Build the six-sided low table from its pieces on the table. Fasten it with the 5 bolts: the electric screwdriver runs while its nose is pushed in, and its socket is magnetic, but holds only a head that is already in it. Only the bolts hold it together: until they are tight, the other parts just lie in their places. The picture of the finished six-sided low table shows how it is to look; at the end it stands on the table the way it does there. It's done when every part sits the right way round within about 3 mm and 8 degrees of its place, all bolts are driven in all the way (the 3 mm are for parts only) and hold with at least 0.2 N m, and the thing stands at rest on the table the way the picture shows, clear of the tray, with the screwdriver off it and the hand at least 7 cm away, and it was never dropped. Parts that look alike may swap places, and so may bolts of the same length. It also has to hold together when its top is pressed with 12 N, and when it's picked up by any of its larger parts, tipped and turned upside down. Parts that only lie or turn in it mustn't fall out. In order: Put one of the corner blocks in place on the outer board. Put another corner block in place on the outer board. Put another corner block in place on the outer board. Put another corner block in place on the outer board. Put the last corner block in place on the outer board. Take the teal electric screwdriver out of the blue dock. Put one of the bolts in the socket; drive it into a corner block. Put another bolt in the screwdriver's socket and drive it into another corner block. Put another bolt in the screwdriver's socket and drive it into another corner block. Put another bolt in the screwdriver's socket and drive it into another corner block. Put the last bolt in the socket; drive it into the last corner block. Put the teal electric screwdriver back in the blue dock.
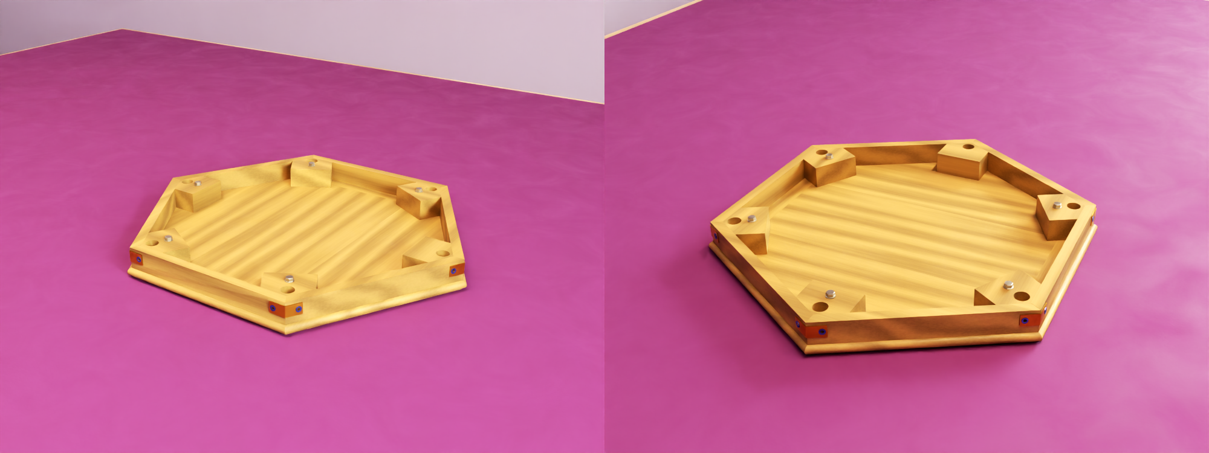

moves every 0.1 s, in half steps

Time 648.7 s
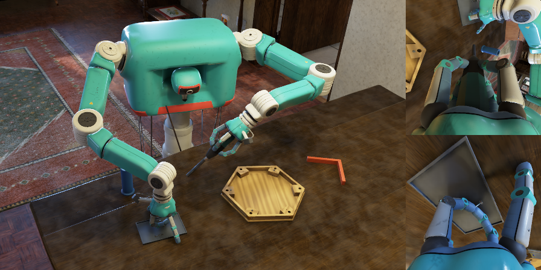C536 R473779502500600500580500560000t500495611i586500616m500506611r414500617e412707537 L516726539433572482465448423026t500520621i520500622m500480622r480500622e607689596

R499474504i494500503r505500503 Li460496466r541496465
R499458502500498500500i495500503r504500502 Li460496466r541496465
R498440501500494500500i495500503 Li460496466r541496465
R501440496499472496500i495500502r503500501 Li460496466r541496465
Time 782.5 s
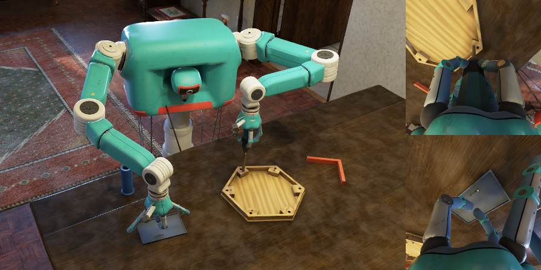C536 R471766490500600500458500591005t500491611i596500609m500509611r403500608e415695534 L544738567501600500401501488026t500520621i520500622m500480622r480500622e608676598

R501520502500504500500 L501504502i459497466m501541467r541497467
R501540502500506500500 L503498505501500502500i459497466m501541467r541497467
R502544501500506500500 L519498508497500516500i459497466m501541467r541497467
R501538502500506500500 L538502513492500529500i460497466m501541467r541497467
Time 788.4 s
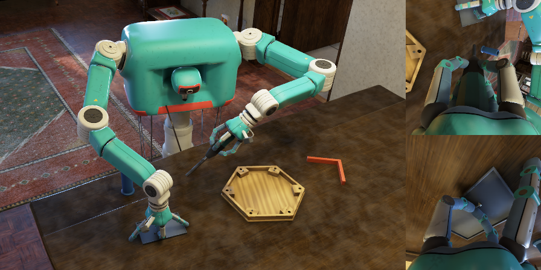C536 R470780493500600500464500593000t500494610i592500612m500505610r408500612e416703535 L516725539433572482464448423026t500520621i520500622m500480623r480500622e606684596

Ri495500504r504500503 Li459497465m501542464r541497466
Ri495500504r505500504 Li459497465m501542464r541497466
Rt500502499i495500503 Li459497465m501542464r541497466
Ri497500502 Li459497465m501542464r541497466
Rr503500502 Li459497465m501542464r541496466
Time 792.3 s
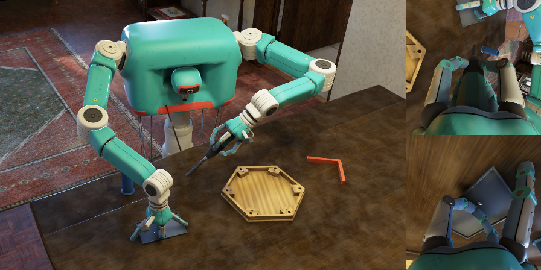C536 R470779493500600500464500593000t500495610i587500616m500505610r410500614e416702535 L516725539433572482464448423026t500520621i520500622m500480623r480500622e606684596

R498466499i497500502m500495497 Li459496465m501542464r541496466
R499450504498496499500t500503498i497500502m500494497r501500501 Li459496465m501542464r541496466
R497440510499486498500t500504497i496500502m500494496r501500501 Li459496465m501542464r541496466
R496450522499458489500t500505496i496500502m500493495r502500501 Li459496465m501542464r541496466
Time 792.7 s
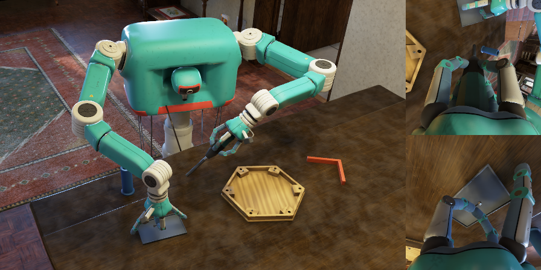C536 R470769494501600500460501591000t500494610i584500618m500505610r412500616e412697534 L516725539433572482464448423026t500520621i520500622m500480623r480500622e606684596

R495468532499430483500i496500502r502500502 Li459496465m501542464r541496466
R491482537498418479500i495500503 L499496502i459496465m501542464r541496466
R491488537496414478500i495500503r503500502 Li459496465m501542464r541496466
R491488537494414477500t500504498i496500502m500495497r501500501 Li459496465m501542464r541496466
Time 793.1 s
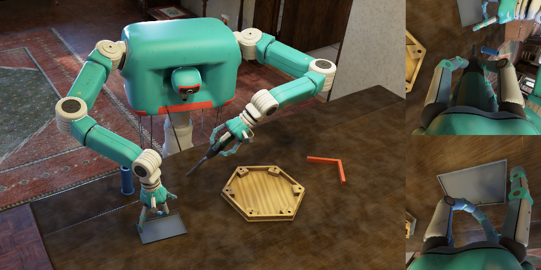C536 R469765500513599502421510561000t500495610i579500620m500505610r414500617e400695535 L516725539433572482464448423026t500520621i520500622m500480623r480500622e606684596

R493488538490416478500t500503498i501500499m500496498r498500498 Li459496465m501542464r541496466
R493488538485418475500i504500498r495500497 Li459496465m501542463r541496466
R491490539483418474500i506500497 Li459496465m501542463r541496466
R489490536480418475500i505500497r499500499 Li459496465m501542463r541496466
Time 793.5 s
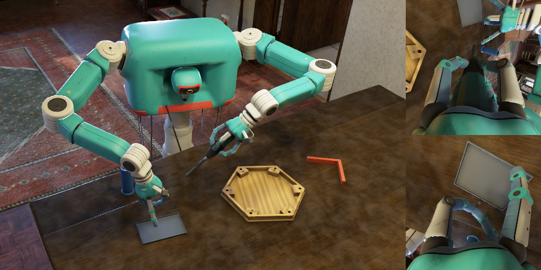C536 R467763509530595506405531492000t500495611i581500620m500505611r413500616e389696539 L516725539433572482464448423026t500520621i520500622m500480623r480500622e606684596

R492490535478418475500r500500499 Li459496465m501542463r541496466
R494490536475420472500 Li459496465m501542463r541496466
R493492538471422471500i502500499r502500501 Li459496465m501542463r541496466
R491492537467424470500 Li459496465m501542463r541496466
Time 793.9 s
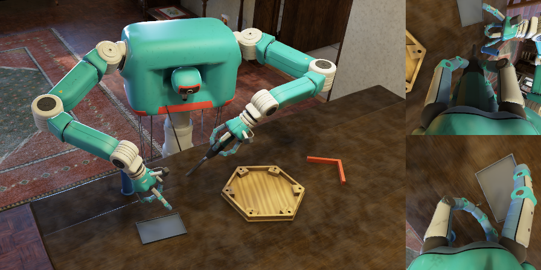C536 R466761517544589511436540434000t500495611i583500618m500505611r414500616e379699544 L516725539433572482464448423026t500520621i520500622m500480623r480500622e606684596

R493490538465424469500 Li459496465m501542463r541496466
R493490538461426470500 Li459496465m501542463r541496466
R493490538459428469500 Li459496465m501542463r541496466
R493490538458430467500 Li459496465m501542463r541496466
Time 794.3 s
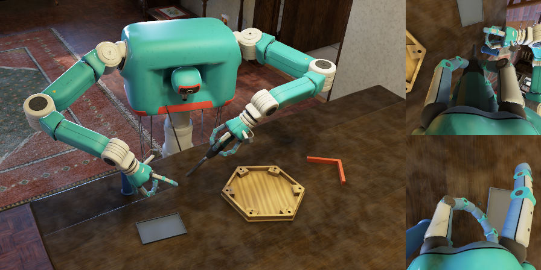C536 R465760524555582514483527405000t500495611i585500617m500505611r415500617e371702550 L516725539433572482464448423026t500520621i520500622m500480623r480500622e606684596

R496490536454432466500 Li459496465m501542463r541496466
R513490535455438468500 Li459496465m501542463r541496466
R534488533460446472500 Li459496465m501542463r541496466
R559490519476466483500e530520482 Li459496465m501542463r541496466
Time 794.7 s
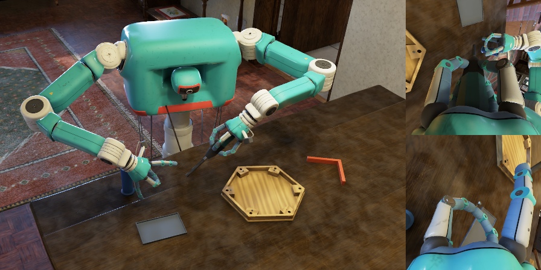C536 R468758533567572519538489408000t500495611i585500617m500505611r416500617e368707554 L516725539433572482464448423026t500520621i520500622m500480623r480500622e606684596

R573492507 Li459496465m501542463r541496466
R568490495498498499500 Li459496465m501542463r541496466
R555490491 Li459496465m501542463r541496466
R537494488 Li459496465m501542463r541496466
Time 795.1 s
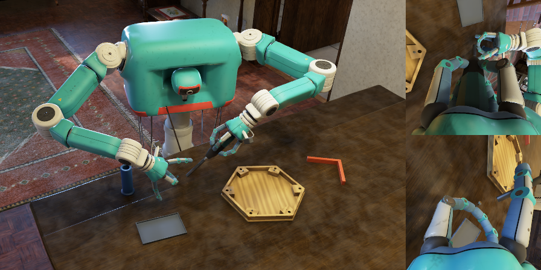C536 R483756532568570520543484411000t500495611i585500617m500505611r416500617e379710547 L516725539433572482464448423026t500520621i520500622m500480623r480500622e606685596

R525496486 Li459496465m501542463r541496466
R512496493 Li459496465m501542463r541496466
Li459496465m501542463r541496466
R499496502 Li459496465m501542463r541496466
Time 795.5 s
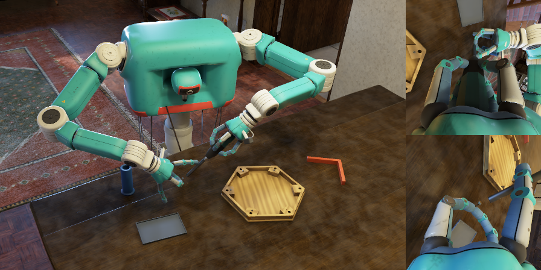C536 R486756530568571520543484411000t500495611i585500617m500505611r416500617e383710546 L516725539433572482464448423026t500520621i520500622m500480623r480500622e606685596

Li459496465m501542463r541496466
Li459496465m501542463r541496466
Li459496465m501542463r541496466
Li459496465m501542463r541496466
Li459496465m501542463r541496466
Li459496465m501542463r541496466
Li459496465m501542463r541496466
Li459496465m501542463r541496466
Li459496465m501542463r541496466
Li459496465m501542463r541496466
Li459496465m501542463r541496466
Li459496465m501542463r541496466
Li459496465m501542463r541496466
Li459496465m501542463r541496466
Li459496465m501542463r541496466
Li459496465m501542463r541496466
Li459496465m501542463r541496466
Li459496465m501542463r541496466
Li459496465m501542463r541496466
Li459496465m501542463r541496466
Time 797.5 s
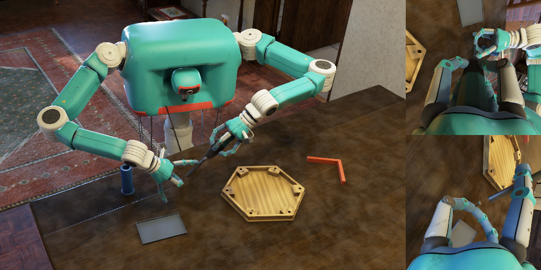C536 R486756530568570520542484411000t500495611i585500617m500505611r416500617e383710546 L516725539433572482464448423026t500520621i520500622m500480623r480500622e606685596

Li459496465m501542463r541496466
Li459496465m501542463r541496466
Li459496465m501542463r541496466
Li459496465m501542463r541496466
Li459496465m501542463r541496466
Li459496465m501542463r541496466
Li459496465m501542463r541496466
Li459496465m501542463r541496466
Li459496465m501542463r541496466
Li459496465m501542463r541496467
Li459496465m501542463r541496467
Li459496465m501542463r541496467
Li459496465m501542463r541496466
Li459496465m501542463r541496466
Li459496465m501542463r541496466
Li459496465m501542463r541496467
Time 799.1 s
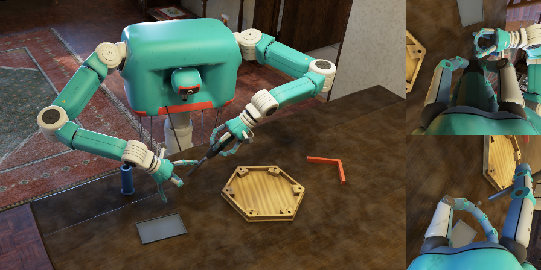C536 R486756530568570520542484411000t500495611i585500617m500505611r416500617e383710546 L516725539433572482464448423026t500520621i520500622m500480623r480500622e606685596

Li459496465m501542463r541496467
Li459496465m501542463r541496467
Li459496465m501542463r541496467
Li459496465m501542463r541496467
Li459496465m501542463r541496467
Li459496465m501542463r541496467
Li459496465m501542463r541496467
Li459496465m501542463r541496467
Li459496465m501542463r541496467
Li459496465m501542463r541496467
Li459496465m501542463r541496467
Li459496465m501542463r541496467
Li459496465m501542463r541496467
Rm500496497 Li459496465m501542463r541496467
Li459496465m501542462r541496466
Li459496465m501542462r541496466
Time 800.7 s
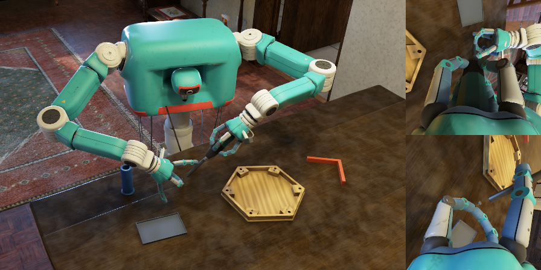C536 R486756530568570520542484411000t500495611i585500617m500505611r416500617e383710546 L516725539433572482464448423026t500520621i520500622m500480622r480500622e606685596

Lt500472482i459496465m501542463r541496467
Li459496465m501542463r541496466
Li459496465m501542463r541496466
Li459496465m501542463r541496467
Li459496465m501542463r541496467
Li459496465m501542463r541496467
Li459496465m501542463r541496467
Li459496465m501542463r541496467
Li459496465m501542463r541496467
Li459496465m501542463r541496467
Li459496465m501542463r541496467
Li459496465m501542463r541496467
Li459496465m501542463r541496466
Li459496465m501542463r541496466
Li459496465m501542463r541496467
